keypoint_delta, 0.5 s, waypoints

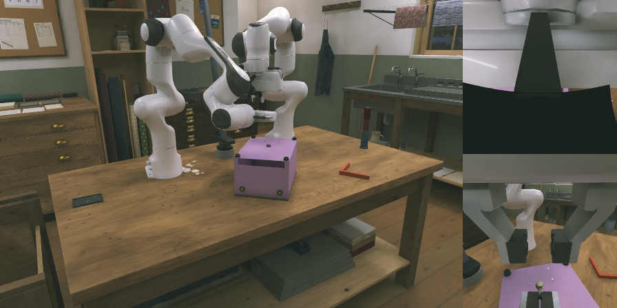R 96 272 1318, 48 13 87, 87 0 -49, 2. L 100 214 1327, 0 100 0, -87 0 49, 17. Camera 592, -1 32 95, 100 3 0

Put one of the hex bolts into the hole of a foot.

R500500500496500502504500498 L500533500499501499500501499
